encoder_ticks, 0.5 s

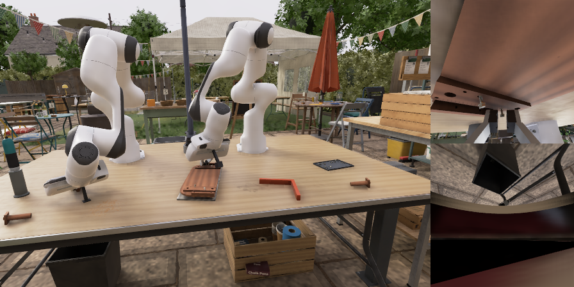R joints 20 36 -22 129 -19 60 -23, 433 -460 18, -62 -45 -64, 59 -81 0, 14. L joints 12 22 30 145 33 26 -145, 334 45 43, -36 -24 -90, 42 -90 7, 11. Camera 1301 -38 380, -96 13 -25, 14 99 -3
2278,2454,1800,3512,1837,2736,1784,14,2187,2298,2391,3703,2419,2345,394,11

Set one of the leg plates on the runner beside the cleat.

2290,2388,1793,3527,1830,2782,1779,0,2172,2246,2397,3709,2420,2391,401,11
